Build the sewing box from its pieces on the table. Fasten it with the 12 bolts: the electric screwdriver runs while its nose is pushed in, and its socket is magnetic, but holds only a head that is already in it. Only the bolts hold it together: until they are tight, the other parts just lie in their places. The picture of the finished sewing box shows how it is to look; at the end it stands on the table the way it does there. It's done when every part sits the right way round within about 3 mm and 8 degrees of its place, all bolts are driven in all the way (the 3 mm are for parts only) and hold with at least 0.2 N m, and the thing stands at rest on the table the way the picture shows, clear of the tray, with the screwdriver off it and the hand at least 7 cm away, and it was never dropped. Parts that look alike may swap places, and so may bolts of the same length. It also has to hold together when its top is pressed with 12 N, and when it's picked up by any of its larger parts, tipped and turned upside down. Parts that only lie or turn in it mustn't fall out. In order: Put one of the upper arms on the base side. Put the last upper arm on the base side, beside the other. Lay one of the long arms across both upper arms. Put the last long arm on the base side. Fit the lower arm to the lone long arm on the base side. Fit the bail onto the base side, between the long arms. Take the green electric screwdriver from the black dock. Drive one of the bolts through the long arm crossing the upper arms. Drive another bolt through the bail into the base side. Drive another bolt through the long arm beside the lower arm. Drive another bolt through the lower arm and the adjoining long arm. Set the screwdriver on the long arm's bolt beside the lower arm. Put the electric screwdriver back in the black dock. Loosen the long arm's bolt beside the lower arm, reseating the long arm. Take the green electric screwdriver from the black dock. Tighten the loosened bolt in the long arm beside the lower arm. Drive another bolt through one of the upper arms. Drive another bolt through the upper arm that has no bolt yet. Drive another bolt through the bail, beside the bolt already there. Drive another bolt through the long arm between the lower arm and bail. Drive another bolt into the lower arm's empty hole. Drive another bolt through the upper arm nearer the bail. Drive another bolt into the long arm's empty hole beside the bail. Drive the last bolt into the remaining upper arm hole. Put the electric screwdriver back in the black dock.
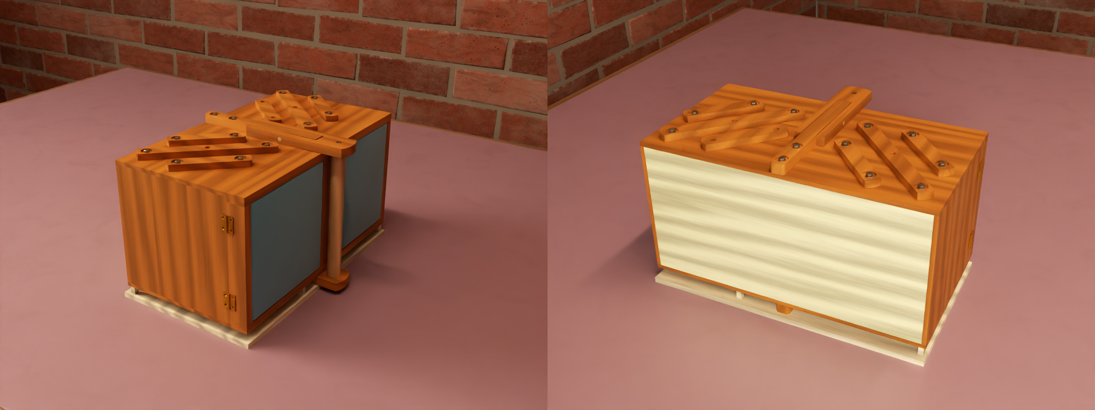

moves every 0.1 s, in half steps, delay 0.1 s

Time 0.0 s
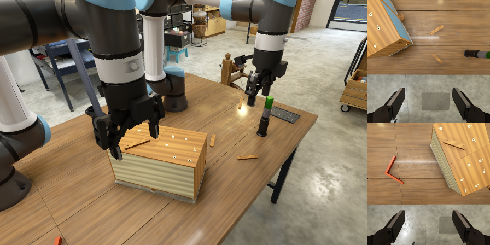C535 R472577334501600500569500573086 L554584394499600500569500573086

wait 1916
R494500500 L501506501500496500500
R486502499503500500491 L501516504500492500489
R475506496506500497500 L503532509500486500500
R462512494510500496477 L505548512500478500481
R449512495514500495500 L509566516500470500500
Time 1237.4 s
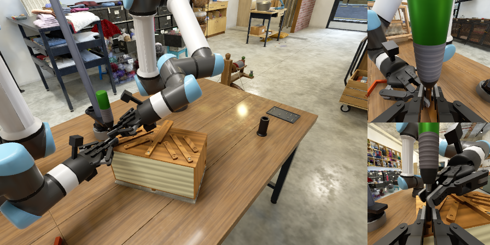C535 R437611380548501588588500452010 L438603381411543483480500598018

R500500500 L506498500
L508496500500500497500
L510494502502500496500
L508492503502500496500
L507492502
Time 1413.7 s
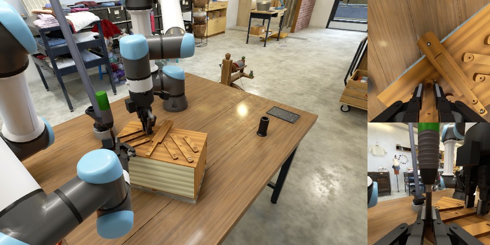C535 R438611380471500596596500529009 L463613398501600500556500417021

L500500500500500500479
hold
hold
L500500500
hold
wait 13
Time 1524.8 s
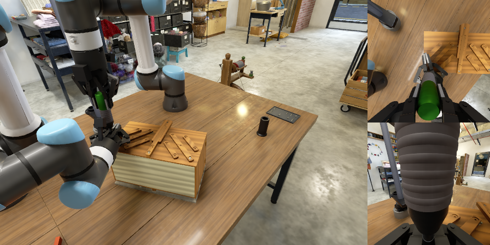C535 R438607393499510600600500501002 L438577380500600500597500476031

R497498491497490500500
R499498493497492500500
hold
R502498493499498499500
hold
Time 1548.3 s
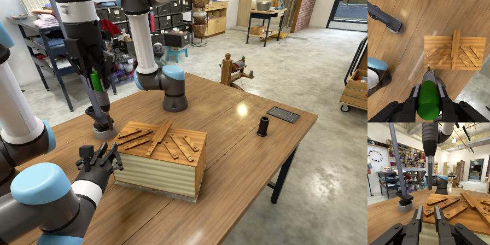C535 R438609371503501600600500497022 L439562381500600501597500476031

L551498523
L568496530
L576496535
L579496538
L582496539
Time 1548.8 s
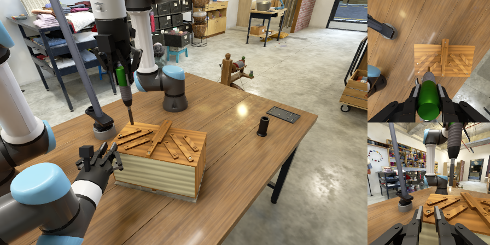C535 R438609371503501600600500497022 L458562389500600500597500476031

L586496540
L586498540
L583500540
L582504539
L583508537
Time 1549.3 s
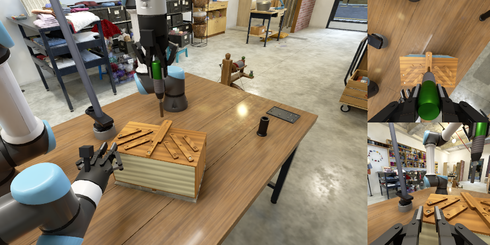C535 R438609371503501600600500497022 L479562399499600500597501476031

L582514539
L579516538
L579518538501500499500
L582520539
L583520540
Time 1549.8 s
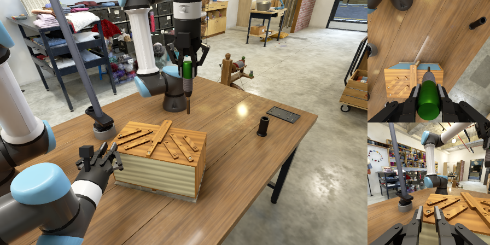C535 R438609371503501600600500497022 L502567410499600501597501476031

L582520539
L585520539
L583520540
L585520539500500500500
L583522537
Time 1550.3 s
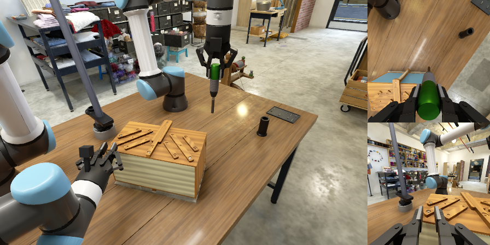C535 R438609371503501600600500497022 L525573420499600500597501476031

L582524536
L582524536
L581522537
L579520536
L581520534
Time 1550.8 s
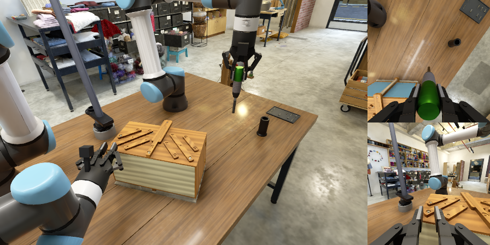C535 R438609371503501600600500497022 L547579430499600500597501476031

L581520537
L581520537
L582522536
L581522534
L579522536
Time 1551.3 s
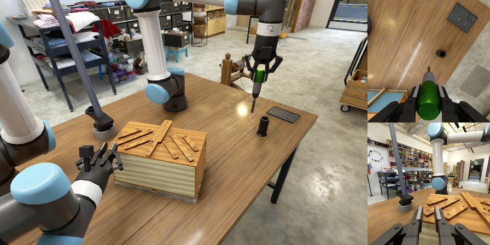C535 R438609371503501600600500497022 L572586441498600500597502476031

L570524531
L556526525
L540526517
L524526511
L511520506
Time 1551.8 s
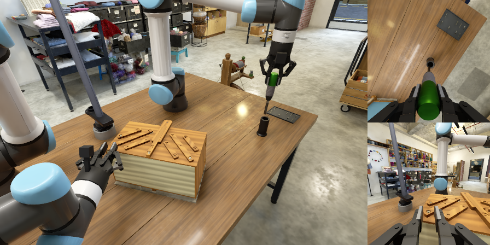C535 R438609371503501600600500497022 L586593447499600500597501476031

L503514503
L500506500
L500502500
hold
hold
hold
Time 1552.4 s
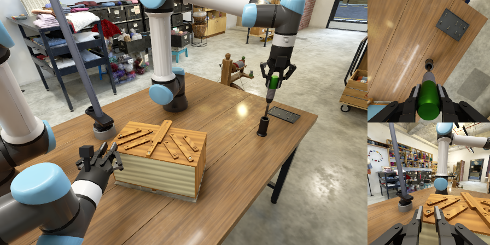C535 R438609371503501600600500497022 L587596448499600500597501476031

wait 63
L499500501
L499502501
L500510500
L501520501
L501532501
L500542500
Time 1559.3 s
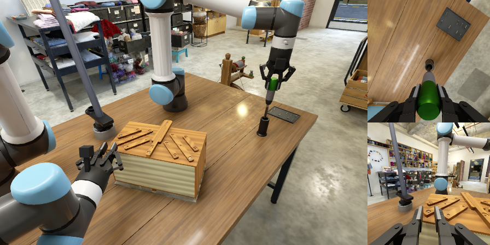C535 R438609371503501600600500497022 L586599448499600500597501476031

L500550497
L500554497
L499552499
L500546500
L500534500
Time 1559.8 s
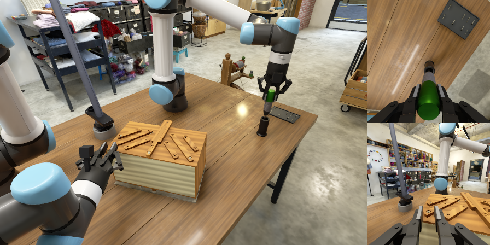C535 R438609371503501600600500497022 L586614448499600500597501476031

L500524503
L500514503
L501508501
hold
L499500501
